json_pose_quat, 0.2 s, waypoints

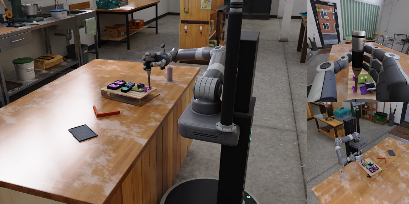R 489 -316 215, 30 95 1, 95 -30 -3, 27, tips 0 -27 175, 30 23 178, 0 24 178, -30 24 177. Base. Camera -206 1396 751, 34 -86 -39, -93 -36 -2
{"arm": {"position": [0.489, -0.316, 0.215], "rotation": [0.426, -0.574, -0.408, -0.567], "gripper": 0.027, "thumb": [0.000, -0.027, 0.175], "index": [0.030, 0.023, 0.178], "middle": [0.000, 0.024, 0.178], "ring": [-0.030, 0.024, 0.177]}, "base": [0.000, 0.000, 0.000]}

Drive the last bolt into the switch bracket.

{"arm": {"position": [0.489, -0.314, 0.216], "rotation": [0.424, -0.577, -0.409, -0.566], "gripper": 0.013, "thumb": [0.000, 0.002, 0.163], "index": [0.030, 0.007, 0.172], "middle": [0.000, 0.012, 0.174], "ring": [-0.030, 0.007, 0.172]}}
